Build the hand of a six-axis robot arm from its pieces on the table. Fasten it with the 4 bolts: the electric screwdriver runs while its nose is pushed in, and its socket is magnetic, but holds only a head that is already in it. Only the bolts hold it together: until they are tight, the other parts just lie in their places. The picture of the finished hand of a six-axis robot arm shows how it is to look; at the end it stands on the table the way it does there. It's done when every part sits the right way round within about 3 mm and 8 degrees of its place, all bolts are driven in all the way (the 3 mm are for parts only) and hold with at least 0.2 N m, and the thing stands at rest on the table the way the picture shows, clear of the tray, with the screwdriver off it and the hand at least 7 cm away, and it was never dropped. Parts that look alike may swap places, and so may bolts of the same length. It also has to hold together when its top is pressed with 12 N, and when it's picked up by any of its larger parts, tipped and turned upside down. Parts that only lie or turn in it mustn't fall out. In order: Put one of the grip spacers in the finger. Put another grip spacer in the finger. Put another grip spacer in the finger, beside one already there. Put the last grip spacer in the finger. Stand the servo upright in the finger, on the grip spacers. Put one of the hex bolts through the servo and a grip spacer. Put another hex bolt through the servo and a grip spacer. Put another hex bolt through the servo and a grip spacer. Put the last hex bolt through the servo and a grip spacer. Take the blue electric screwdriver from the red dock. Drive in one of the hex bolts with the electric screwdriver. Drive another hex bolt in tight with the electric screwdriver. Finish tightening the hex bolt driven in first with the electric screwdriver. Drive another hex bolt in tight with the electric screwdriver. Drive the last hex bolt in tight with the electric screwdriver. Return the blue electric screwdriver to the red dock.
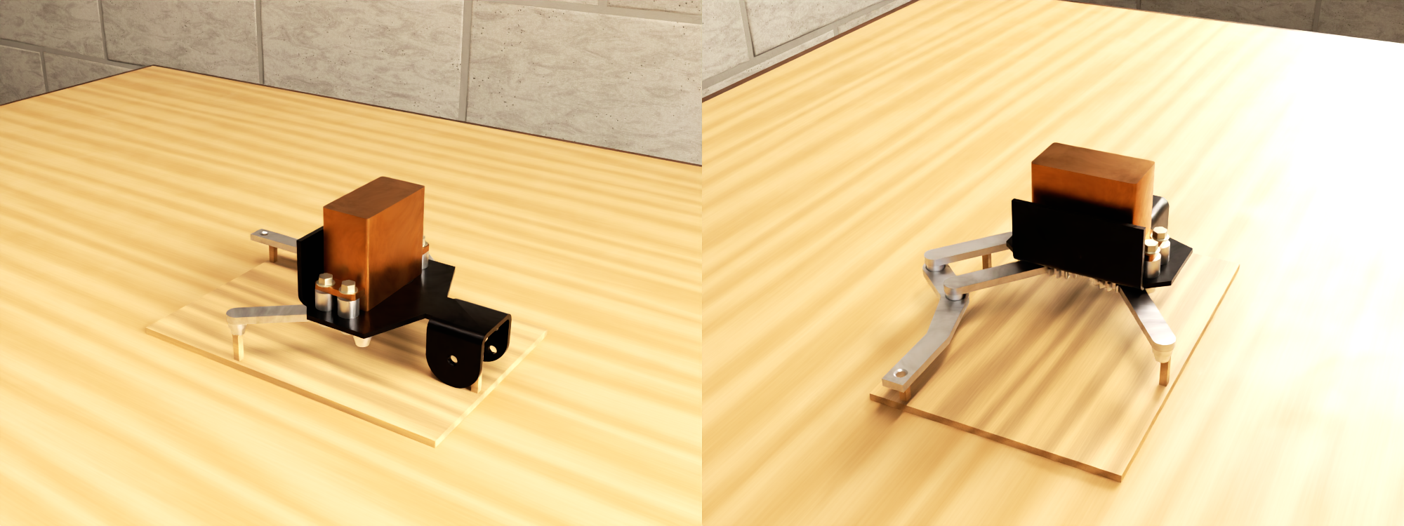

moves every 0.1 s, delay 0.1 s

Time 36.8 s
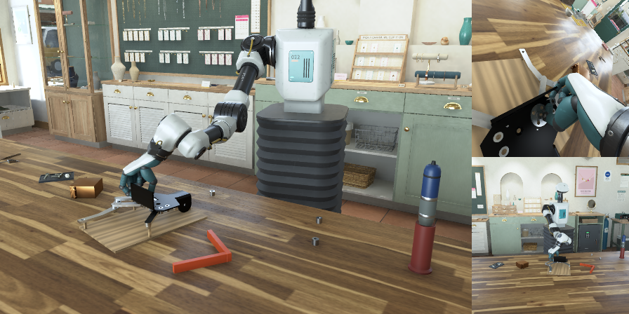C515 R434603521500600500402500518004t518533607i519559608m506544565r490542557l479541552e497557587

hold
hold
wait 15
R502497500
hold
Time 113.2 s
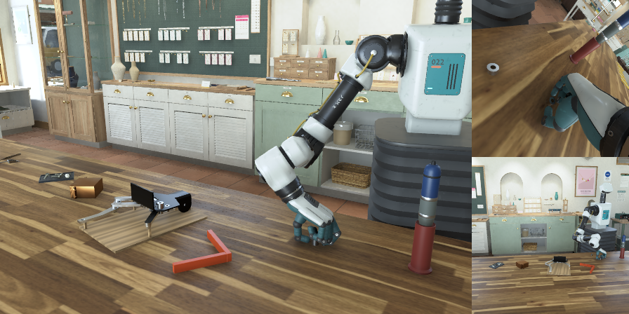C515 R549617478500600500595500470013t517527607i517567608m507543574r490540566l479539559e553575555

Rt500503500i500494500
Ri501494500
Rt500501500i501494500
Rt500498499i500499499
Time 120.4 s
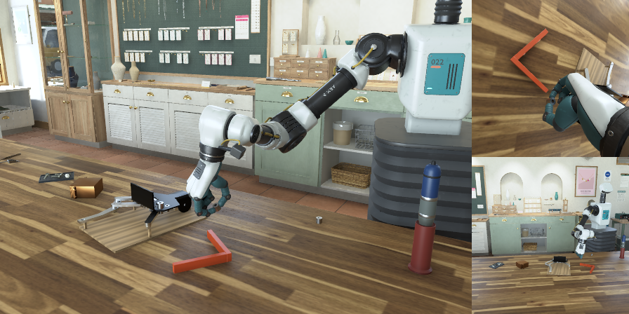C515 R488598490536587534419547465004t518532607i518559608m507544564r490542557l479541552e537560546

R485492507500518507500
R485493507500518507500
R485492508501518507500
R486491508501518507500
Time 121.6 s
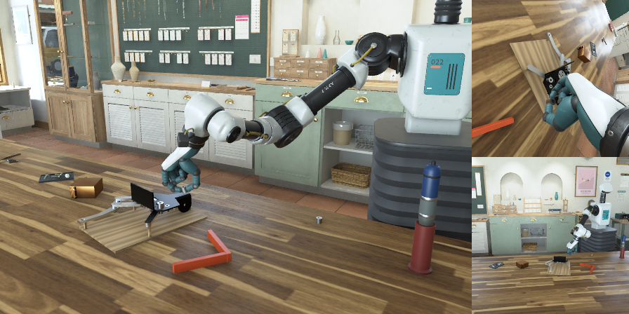C515 R468589499522597508409517536004t518532607i518559608m507544564r490542557l479541552e534556545

R486488510499517509500
R486489510499517510500t500502498
R487490510499516509500
R487490510499515509500
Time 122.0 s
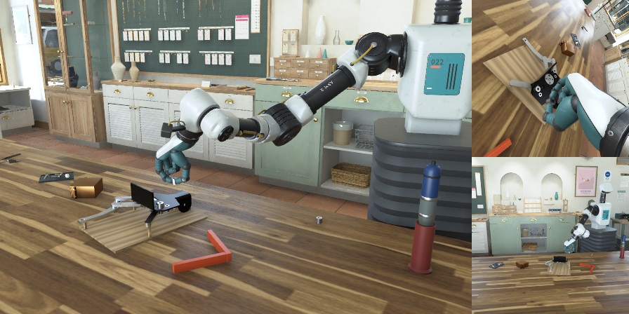C515 R461585503510599502419507558004t518532606i518559608m507544564r490542557l479541552e533554543

R489490508500513507500
R493493506500509505500
R497495504500506504500
hold
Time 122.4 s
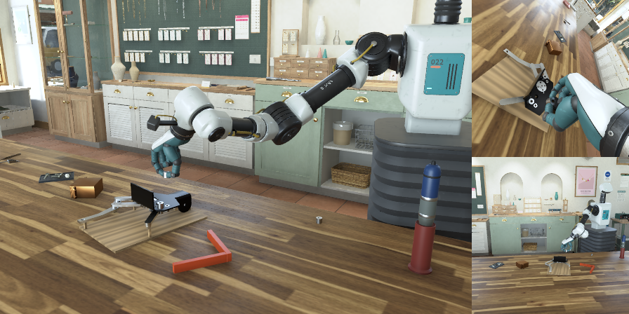C515 R456582506501600501429500571004t518532606i518559608m507544564r490542557l479541552e533553540

hold
hold
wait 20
R502504501
R502512501
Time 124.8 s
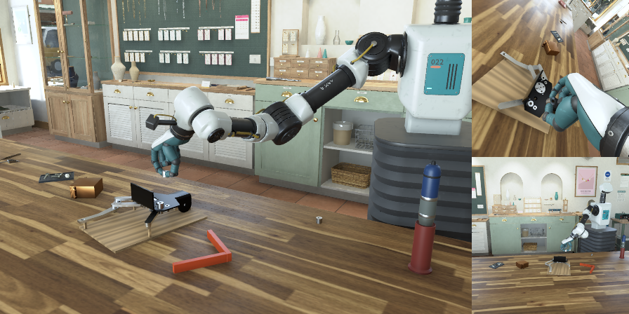C515 R456582506500600501430499572004t518532606i518559608m507544564r490542557l479541552e533553540

R502519501
R501523502
R501525501
R501524501
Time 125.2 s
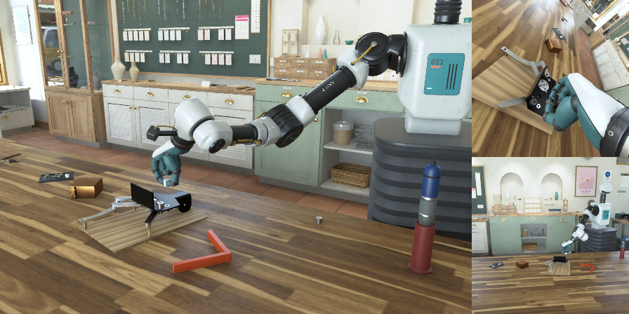C515 R456592506500600501430499572004t518532606i518559608m507544564r490542557l479541552e536556540

R501519501
R501515501
R501510501
R502508501
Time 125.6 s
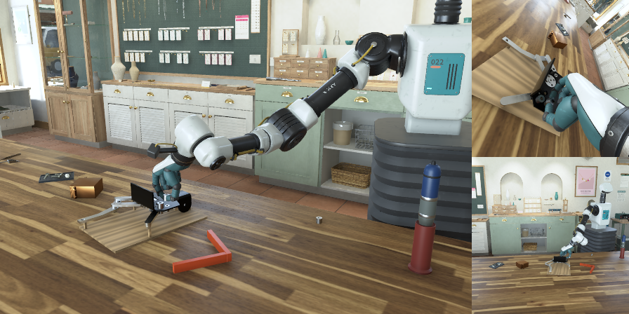C515 R456600506500600501430499572004t518532606i518559608m507544564r490542557l479541552e537558539

R502504501
hold
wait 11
Ri501496498
hold
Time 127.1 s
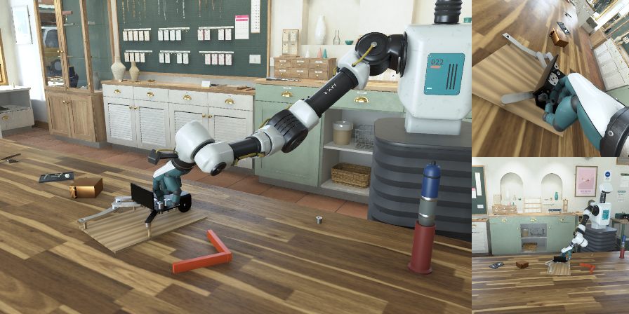C515 R456602506500600501430499572004t518532606i518559608m507544564r490542557l479541552e538558539

hold
hold
hold
hold
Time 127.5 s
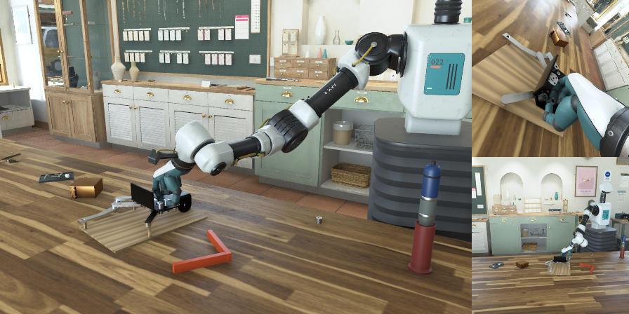C515 R456602506500600501430499572004t518533606i518559608m507544564r490542557l479541552e538558539

R501499500
R501500500
R501500501
R501500502
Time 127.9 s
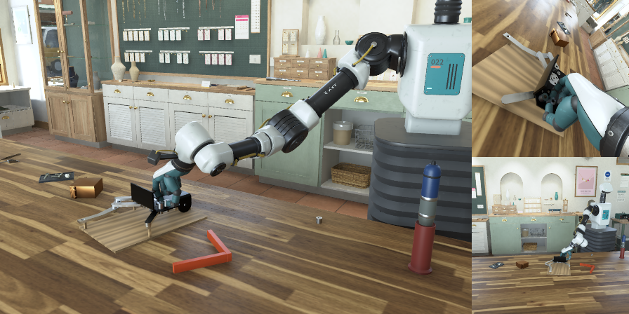C515 R456603506500600501430499572004t518533606i518559608m507544564r490542557l479541552e538558538

R502500502
R502497501
hold
hold
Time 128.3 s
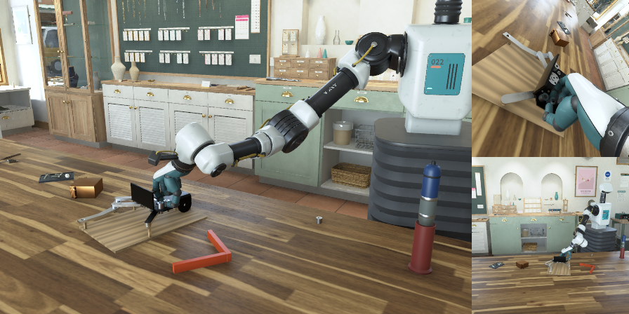C515 R456603506500600501430499572004t518533606i518560608m507544564r490542557l479541552e538559539

hold
hold
hold
hold
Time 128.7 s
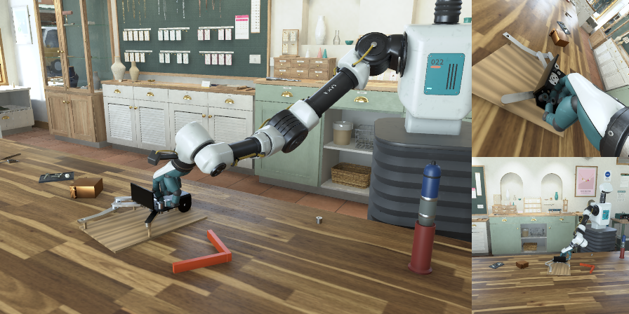C515 R456603506500600501430499572004t518533606i518559608m507544564r490542557l479541552e538559539

hold
hold
hold
Rt500501499
hold
hold
Ri501495498
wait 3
